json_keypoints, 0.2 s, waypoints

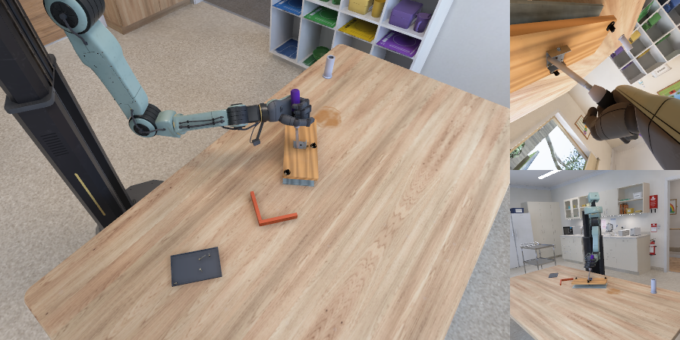R 702 -282 212, 69 -71 16, 73 66 -20, 0, tips 44 76 123, 27 49 78, 7 48 77, -13 45 71. Base. Camera 229 -986 945, 21 59 -78, 94 -34 0
{"arm": {"points": [619.4, -196.8, 192.8, 694.5, -288.5, 214.3, 709.0, -275.3, 210.2], "thumb": [44.0, 75.7, 123.3], "index": [27.0, 49.2, 77.6], "middle": [7.4, 48.3, 77.2], "ring": [-13.4, 45.2, 70.8]}, "base": [0.0, 0.0, 0.000]}

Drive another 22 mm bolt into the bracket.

{"arm": {"points": [617.7, -185.6, 187.0, 692.6, -275.8, 214.4, 707.2, -262.9, 209.7], "thumb": [43.6, 76.9, 122.5], "index": [27.0, 56.3, 69.6], "middle": [7.4, 56.4, 72.3], "ring": [-13.8, 47.2, 67.7]}}
